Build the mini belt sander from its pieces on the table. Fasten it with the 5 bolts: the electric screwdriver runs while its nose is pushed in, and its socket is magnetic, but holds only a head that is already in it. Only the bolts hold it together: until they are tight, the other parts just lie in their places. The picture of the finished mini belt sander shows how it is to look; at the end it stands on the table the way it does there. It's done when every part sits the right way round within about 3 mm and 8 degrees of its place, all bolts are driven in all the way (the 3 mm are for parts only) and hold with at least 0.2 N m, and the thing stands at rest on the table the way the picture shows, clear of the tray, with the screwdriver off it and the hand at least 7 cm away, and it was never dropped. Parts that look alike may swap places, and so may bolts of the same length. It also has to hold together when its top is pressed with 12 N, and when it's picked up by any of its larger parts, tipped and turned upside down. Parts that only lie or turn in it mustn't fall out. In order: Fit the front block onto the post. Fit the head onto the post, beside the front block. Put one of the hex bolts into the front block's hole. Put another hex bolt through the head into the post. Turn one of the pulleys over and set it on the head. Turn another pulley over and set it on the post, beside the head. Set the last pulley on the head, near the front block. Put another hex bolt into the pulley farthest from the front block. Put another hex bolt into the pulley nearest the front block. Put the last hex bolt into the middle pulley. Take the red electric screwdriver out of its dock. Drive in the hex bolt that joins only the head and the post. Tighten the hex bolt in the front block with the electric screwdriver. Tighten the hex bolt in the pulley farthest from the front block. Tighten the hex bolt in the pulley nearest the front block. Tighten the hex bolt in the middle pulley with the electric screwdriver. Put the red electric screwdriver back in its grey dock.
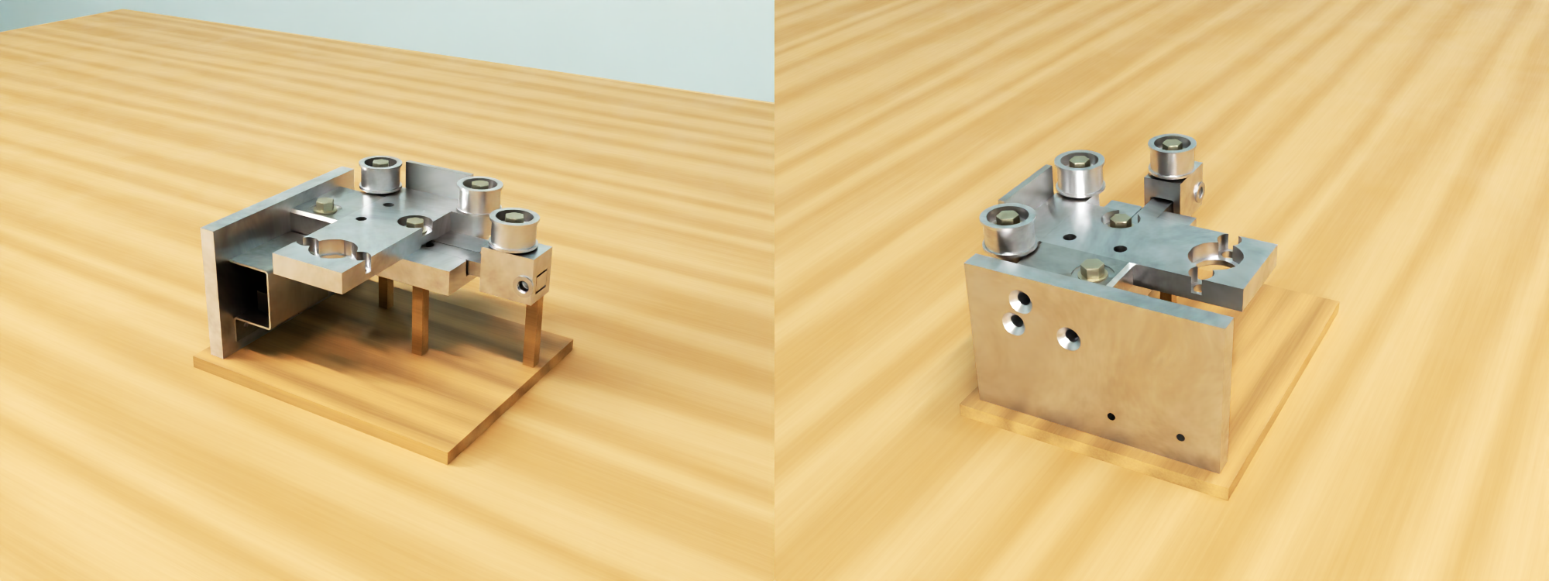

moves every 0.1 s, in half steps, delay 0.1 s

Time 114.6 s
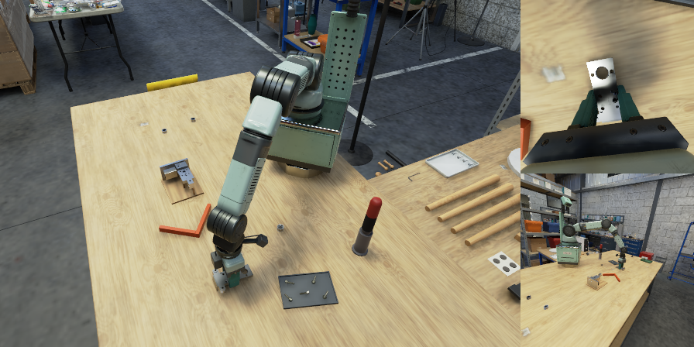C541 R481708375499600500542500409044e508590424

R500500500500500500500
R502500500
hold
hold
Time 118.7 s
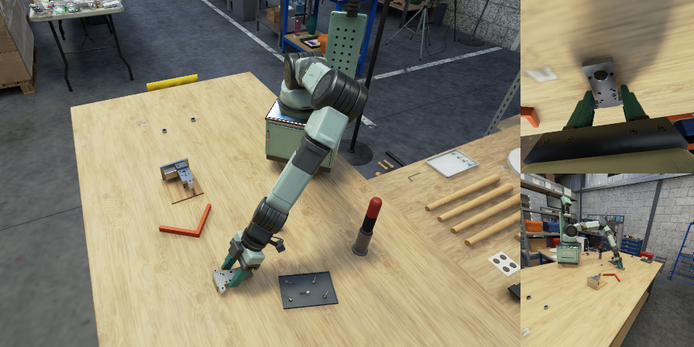C541 R479705374448582475543500410048e550594420

R498500500488500524500
R498500500491500520500
R498500500494500513500
R500502500497500509500
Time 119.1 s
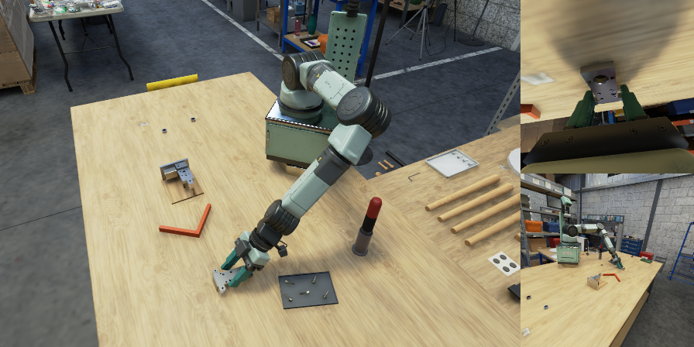C541 R479705374437572470543500410048e563604422

R500502500499500504500
hold
hold
hold
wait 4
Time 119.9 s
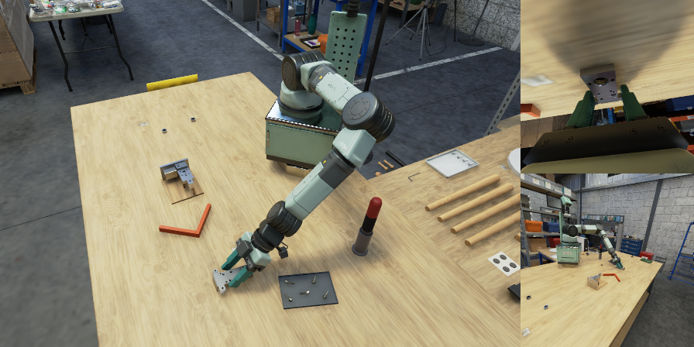C541 R479706374436571470543500410048e565606422

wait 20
R500502502500500500460
R500502502500500500460
R500502500500500500460
R500500498500500500490
R500500498500500500490
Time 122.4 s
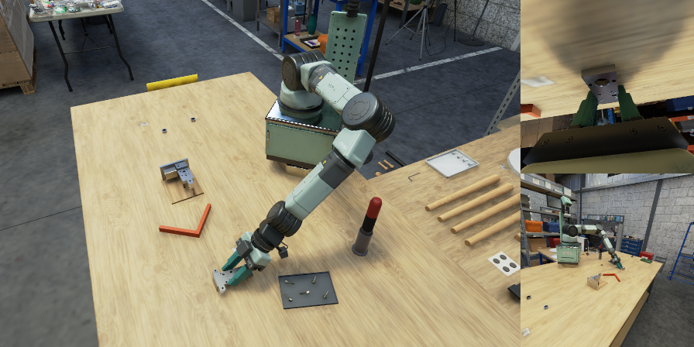C541 R479706374436571470543500410038e565606422

R500500500500500500490
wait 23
R500498500
R500486500
R500468500
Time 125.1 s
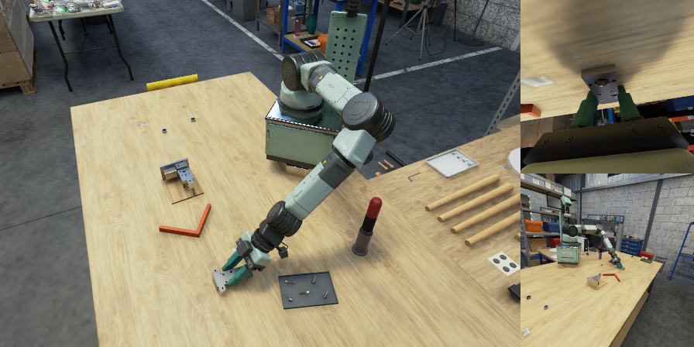C541 R479705374436571470543500410038e565605422

R502458502505500495500
R503462508512500486500
R504470511518498476500
R507480515521498472500
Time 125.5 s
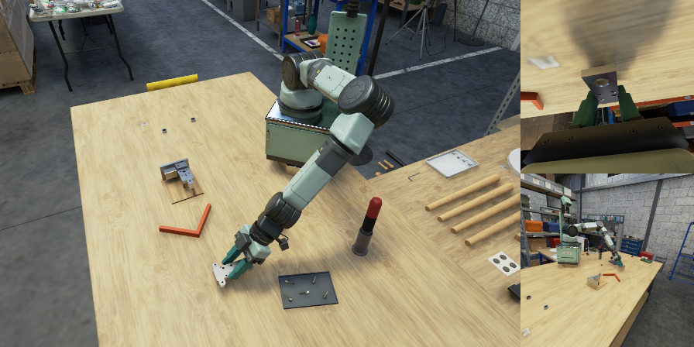C541 R479698376443578475543503410038e557591422

R509486515523498470500
R507490517525498469500
R505492517525498467500
R507494517525498467500
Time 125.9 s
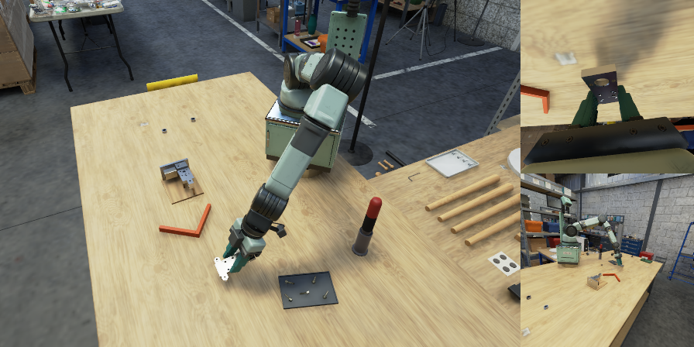C541 R481695379462592489546508411038e538578424

R509496517525500467500
R507496517525500467500
R507498519523500468500
R507500519523502468500
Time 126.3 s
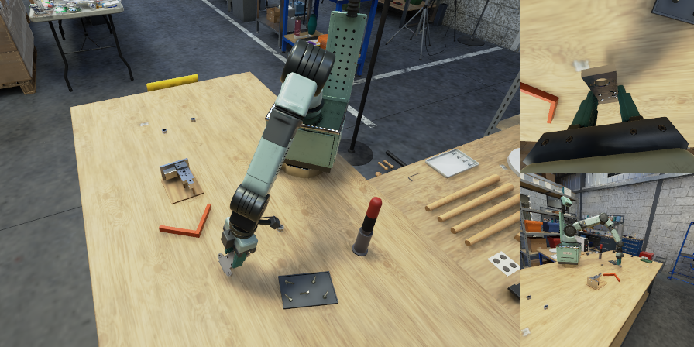C541 R482695383485599506549512414038e522577426

R507500519523502468500
R508498521523502468500
R508496521520500466500
R508496523520500466500
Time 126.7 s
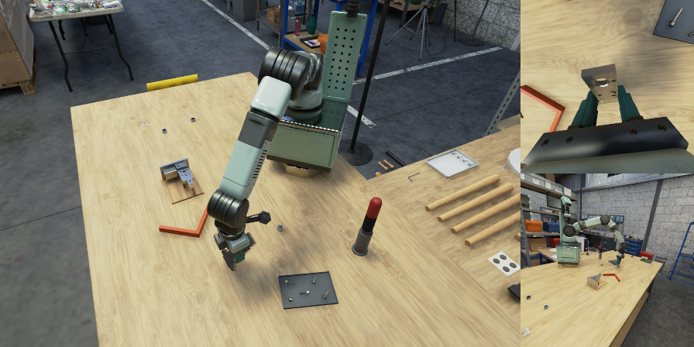C541 R484694387508597521551514415038e510582426

R508496523518500466500
R511498527518500466500
R511500527518500464500
R511500527518500464500
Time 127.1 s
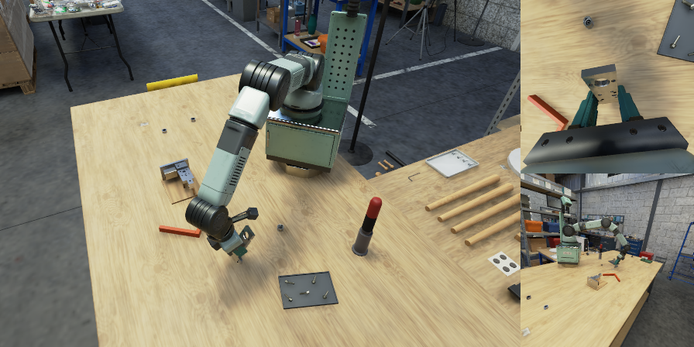C541 R486694392531589533555512417038e500590427

R511502530516498463500
R513504530514496463500
R513508530514496463500
R513510528512496465500
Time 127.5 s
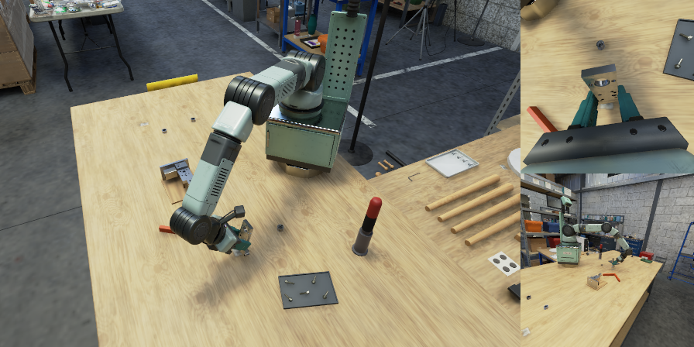C541 R489695399552574543559506419038e492602429

R511512527511496472500
R506514523508496478500
R504516513504496487500
R503514506
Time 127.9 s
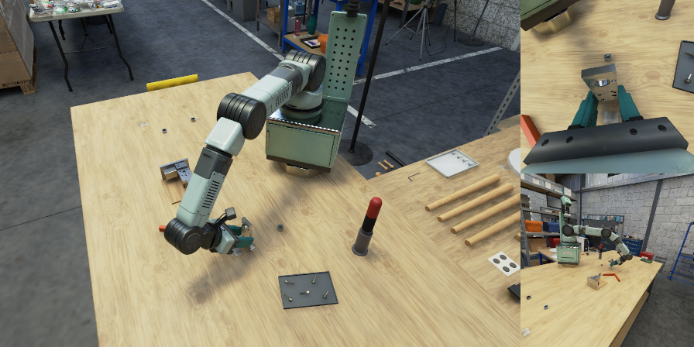C541 R491698403562562548562500421038e488612430

R502512500502500498500
R500510498502500500514
R498506500500500500510
hold
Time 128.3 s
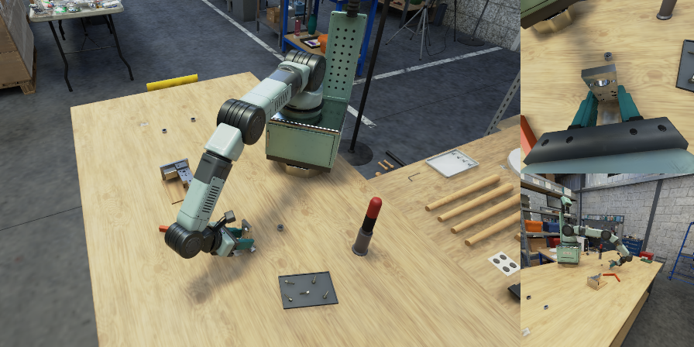C541 R491700403562561549562500421040e488614430

R500500500
hold
hold
hold
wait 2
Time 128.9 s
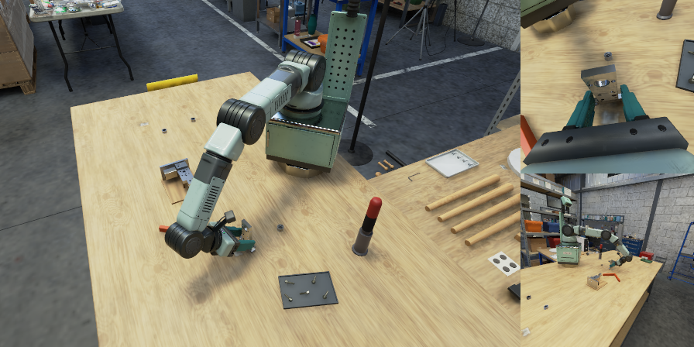C541 R491700403562561549562500421048e488614430

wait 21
R500498500497500505500
R500498500492500510500
R500496500487500517500
R502496502482500524500
R502494502479500528500
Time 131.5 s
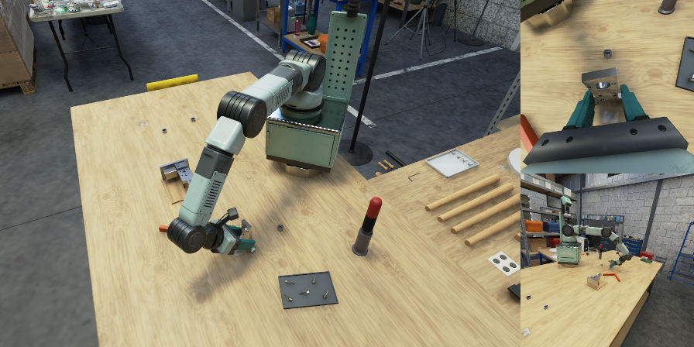C541 R491699403557569544562500421048e490602430

R502494500477500530500
R500494500475500531500
R500496502475500531500
R500496502475500531500
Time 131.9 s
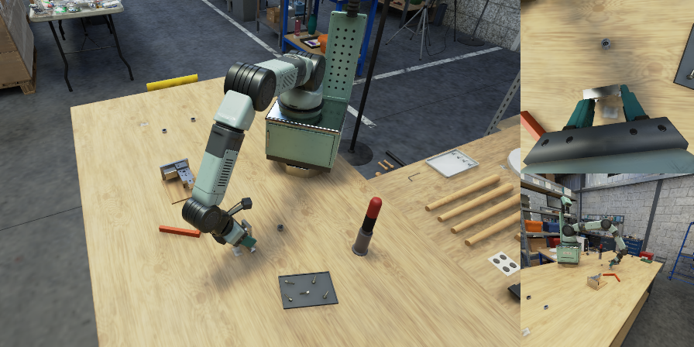C541 R491698404540586531562500421048e496584431

R502496500477500530500
R502496500475500531500
R502498500475500531500
R500498500477500530500
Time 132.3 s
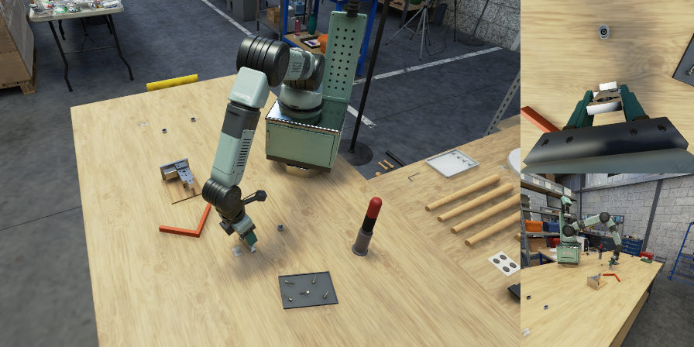C541 R491698404519597515562500421048e504571434

R502498500477500530500
R500496502475500531500
R500492502475500531500
R500490502477500530500
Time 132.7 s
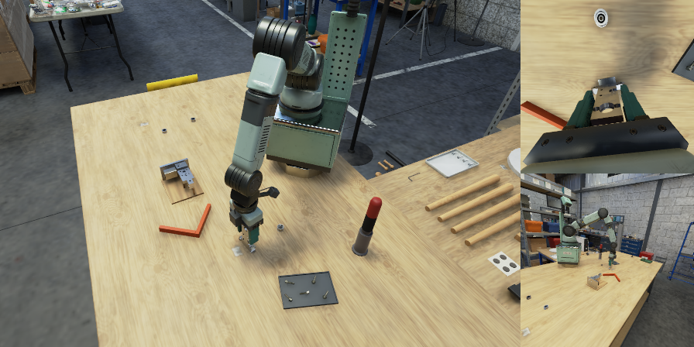C541 R492697404497600498561500421048e514564435

R500490500477500530500
R502492500475498531500
R502492502477500530500
R500492502477500529500
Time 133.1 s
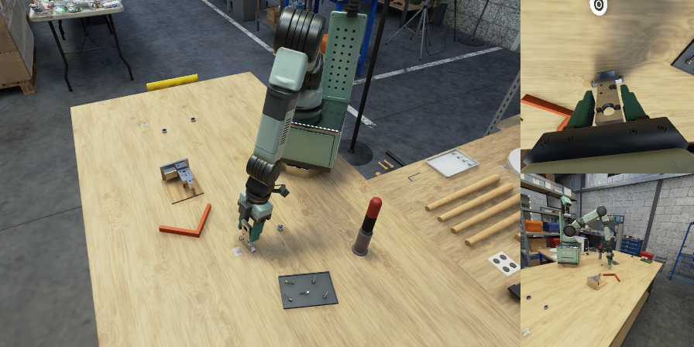C541 R492695404476595481562500422048e526562434

R502492500478500526500
R500494500482500524500
R500496500485500519500
R500498502490500512500
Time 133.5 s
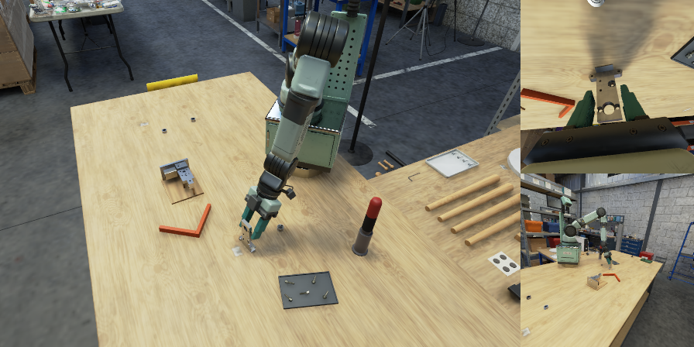C541 R492693404459585468562500421048e535564431

R500498502495500507500
R500498500497500505500
hold
R500500500498500502500
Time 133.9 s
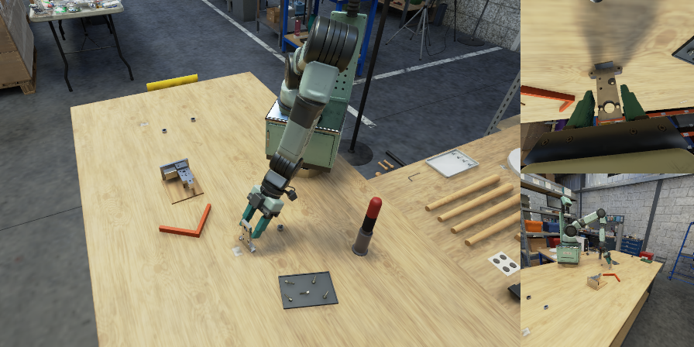C541 R492693404455582464562500422048e538566431

hold
hold
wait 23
R500502500502500500460
R500502500502500500460
